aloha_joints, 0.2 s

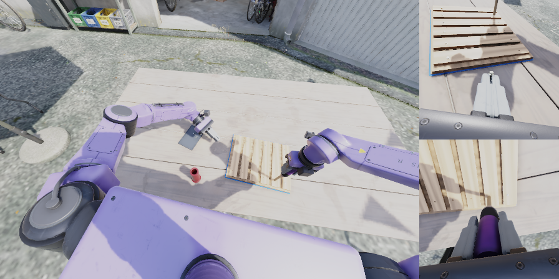R joints 143 63 25 137 73 76 34, 355 -253 929, 0 0 -100, 7 -100 0, 30. L joints 75 29 67 61 7 -81 86, 497 63 825, -37 -81 -46, -91 42 0, 2. Torso joints 768. Base. Camera 115 16 1468, 49 11 -86, 22 -97 0
[1.302, 0.504, 1.168, 1.058, 0.114, -1.412, 1.498, 0.02, 2.493, 1.099, 0.432, 2.383, 1.269, 1.323, 0.602, 0.32, 0.768, 0.000, 0.000, 0.000]

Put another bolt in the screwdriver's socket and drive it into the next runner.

[1.141, 0.469, 1.291, 0.963, 0.340, -1.541, 1.444, 0.00, 2.484, 1.099, 0.428, 2.378, 1.266, 1.314, 0.601, 0.22, 0.768, 0.000, 0.000, 0.000]
